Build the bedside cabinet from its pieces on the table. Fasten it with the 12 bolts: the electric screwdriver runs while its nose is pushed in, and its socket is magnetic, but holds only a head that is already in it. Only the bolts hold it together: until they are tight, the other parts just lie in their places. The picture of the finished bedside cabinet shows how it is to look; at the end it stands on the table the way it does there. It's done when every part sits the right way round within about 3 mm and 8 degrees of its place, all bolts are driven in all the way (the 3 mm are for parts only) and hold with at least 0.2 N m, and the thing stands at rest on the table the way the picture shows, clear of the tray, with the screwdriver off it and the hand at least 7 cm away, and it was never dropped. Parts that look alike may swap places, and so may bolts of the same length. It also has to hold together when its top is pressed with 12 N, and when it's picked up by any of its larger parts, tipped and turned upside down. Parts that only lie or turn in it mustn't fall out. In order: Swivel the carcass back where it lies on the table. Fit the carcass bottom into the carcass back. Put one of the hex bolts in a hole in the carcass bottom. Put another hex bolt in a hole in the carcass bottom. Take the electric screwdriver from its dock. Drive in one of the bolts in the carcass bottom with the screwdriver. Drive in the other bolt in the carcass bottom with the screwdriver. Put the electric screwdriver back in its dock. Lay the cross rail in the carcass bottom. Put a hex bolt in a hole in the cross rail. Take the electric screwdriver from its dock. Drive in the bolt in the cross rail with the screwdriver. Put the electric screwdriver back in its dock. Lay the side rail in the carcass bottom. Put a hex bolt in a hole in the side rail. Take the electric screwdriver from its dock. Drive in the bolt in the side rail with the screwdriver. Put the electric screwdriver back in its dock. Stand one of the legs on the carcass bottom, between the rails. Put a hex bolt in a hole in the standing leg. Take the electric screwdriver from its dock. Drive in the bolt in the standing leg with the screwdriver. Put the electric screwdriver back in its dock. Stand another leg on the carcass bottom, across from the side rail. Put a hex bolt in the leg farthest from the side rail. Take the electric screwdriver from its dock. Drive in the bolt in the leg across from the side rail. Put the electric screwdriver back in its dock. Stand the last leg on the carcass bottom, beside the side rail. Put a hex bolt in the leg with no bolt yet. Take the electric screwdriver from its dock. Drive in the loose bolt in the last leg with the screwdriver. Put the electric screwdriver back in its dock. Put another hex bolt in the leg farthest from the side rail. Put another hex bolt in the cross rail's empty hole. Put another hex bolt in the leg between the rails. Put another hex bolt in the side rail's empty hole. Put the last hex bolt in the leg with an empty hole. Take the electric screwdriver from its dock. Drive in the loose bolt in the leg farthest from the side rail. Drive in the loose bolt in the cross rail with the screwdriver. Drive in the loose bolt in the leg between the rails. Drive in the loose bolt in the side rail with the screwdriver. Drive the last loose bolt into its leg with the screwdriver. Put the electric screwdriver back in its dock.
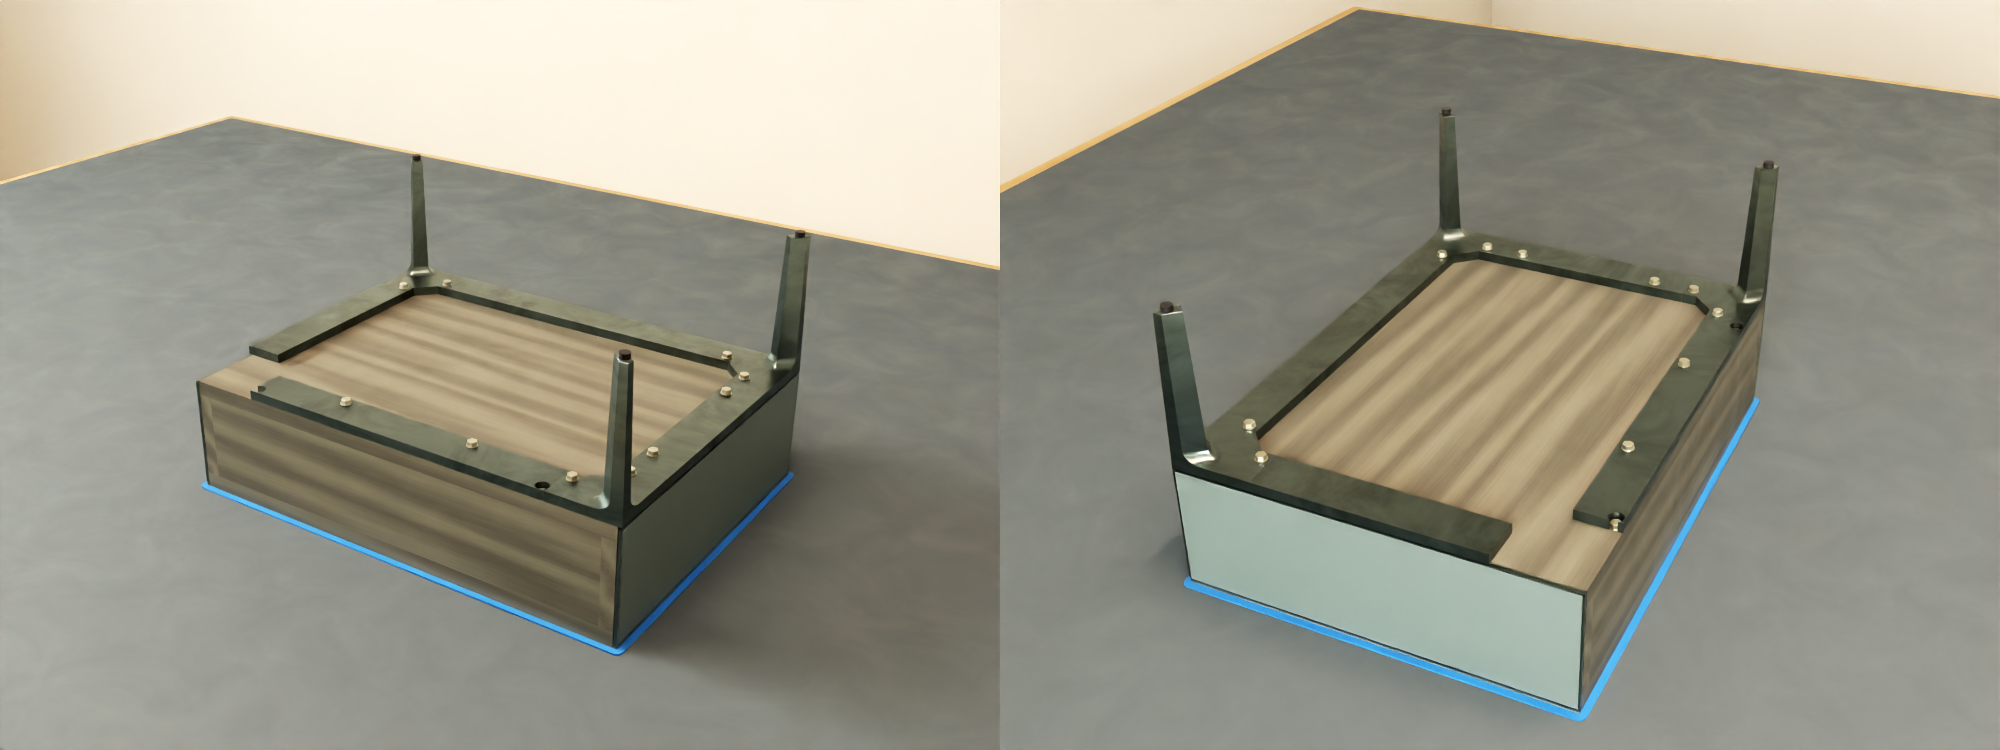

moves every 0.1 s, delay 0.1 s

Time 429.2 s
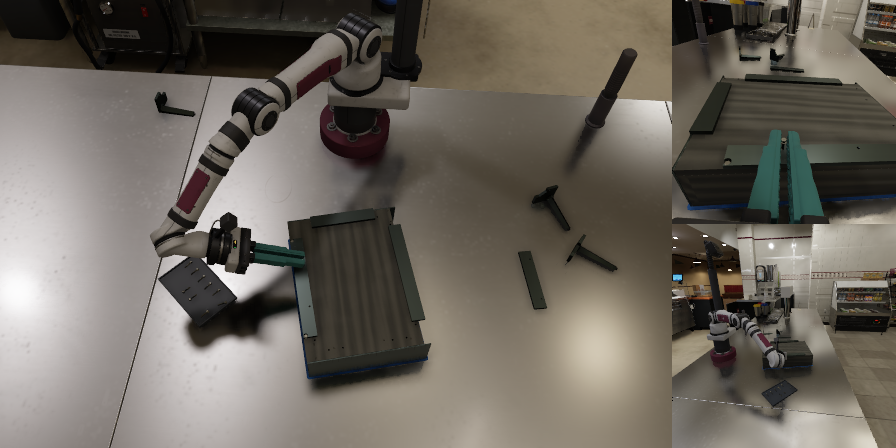C557 R485754391594534504504499400006

R500504499
R500504499
hold
R500499500
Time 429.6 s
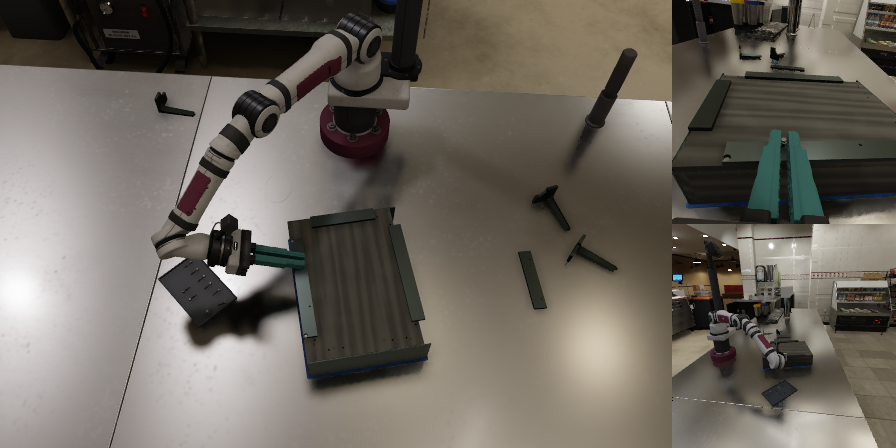C557 R485755391594534504505499400006

hold
hold
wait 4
R500500500500500500515
R500500499500500500507
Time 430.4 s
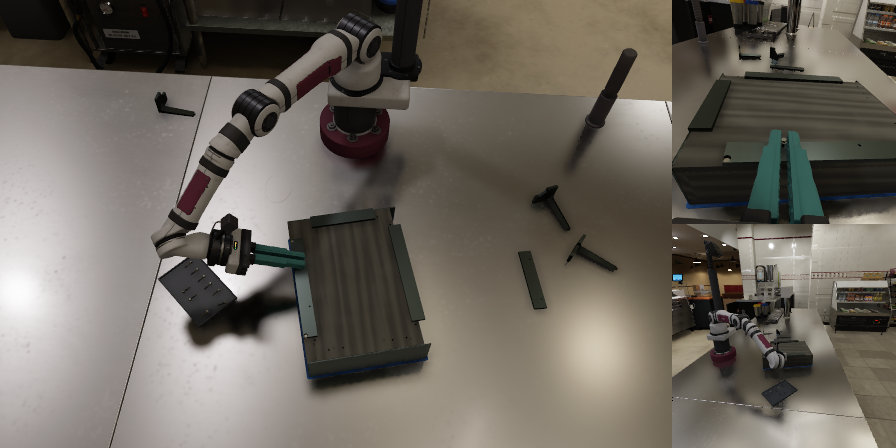C557 R485755391594534504504499400006

hold
R500500500
hold
hold
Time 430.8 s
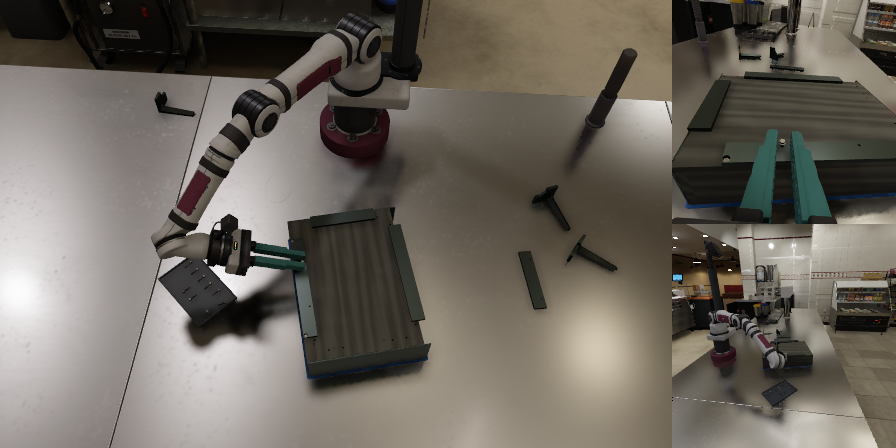C557 R485755391594534504504499400013

hold
hold
hold
hold
